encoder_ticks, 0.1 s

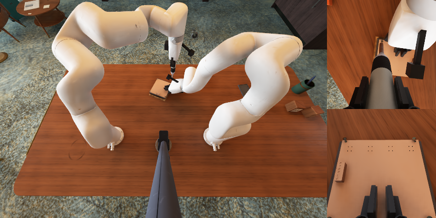R joints 12 12 22 144 130 28 -159, 412 -28 57, 31 71 -64, 92 -40 0, 10. L joints 48 18 -5 90 2 73 117, 467 -59 257, 0 0 -100, -96 26 0, 31. Camera -100 0 786, 42 0 -91, 0 -100 0
2184,2185,2303,3681,3523,2368,238,10,2593,2247,1992,3069,2065,2879,3384,31

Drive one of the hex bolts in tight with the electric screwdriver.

2185,2191,2303,3680,3526,2366,235,10,2593,2247,1992,3068,2065,2881,3384,0
